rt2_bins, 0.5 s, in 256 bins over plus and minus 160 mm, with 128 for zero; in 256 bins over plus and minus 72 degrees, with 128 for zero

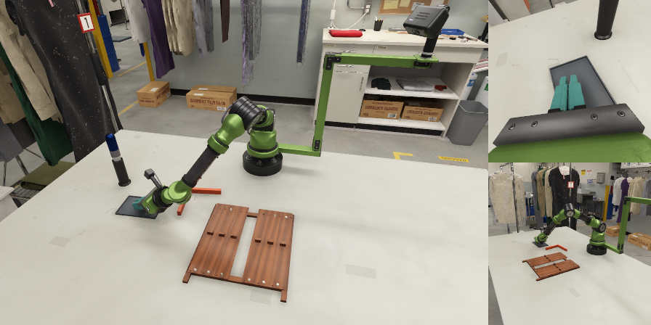R 373 -369 29, -12 -86 -50, -99 14 0, 6. Camera 987 174 691, -80 -21 -56, -24 97 -2

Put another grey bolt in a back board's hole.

0 146 203 154 153 125 143 255
